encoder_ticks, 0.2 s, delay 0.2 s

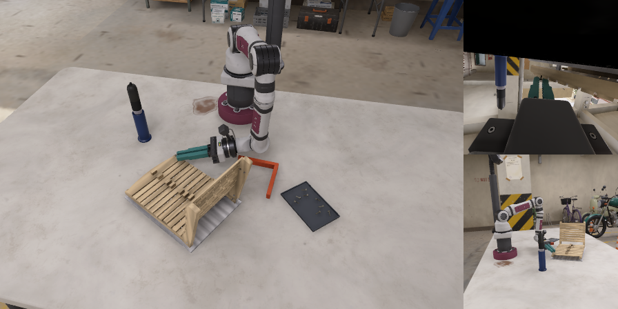R joints -22 69 120 -114 95 -21, 325 -124 48, 28 -95 -17, 96 28 -2, 6. Camera 993 191 765, -69 -16 -70, -22 98 -1
1793,2834,3409,754,3128,1814,6

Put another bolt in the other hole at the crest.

1794,2835,3414,749,3122,1825,12
